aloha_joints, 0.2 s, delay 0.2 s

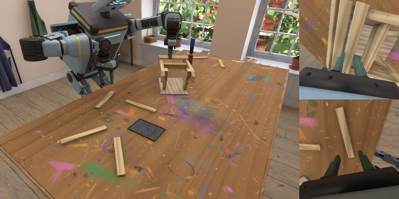R joints 133 63 -99 137 -87 87 -37, 371 -250 104, 0 0 -100, -94 -35 0, 52. L joints 137 30 -96 89 103 -100 96, 535 167 182, -9 12 -99, 58 -80 -15, 27. Torso joints 329. Base. Camera 1138 -922 563, -49 71 -50, 81 58 2
[2.390, 0.518, -1.680, 1.560, 1.806, -1.745, 1.668, 0.24, 2.313, 1.102, -1.730, 2.383, -1.515, 1.514, -0.651, 0.48, 0.329, 0.000, 0.000, 0.000]

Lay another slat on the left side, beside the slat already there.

[2.390, 0.517, -1.680, 1.559, 1.806, -1.746, 1.667, 0.34, 2.314, 1.101, -1.729, 2.383, -1.515, 1.514, -0.650, 0.48, 0.329, 0.000, 0.000, 0.000]
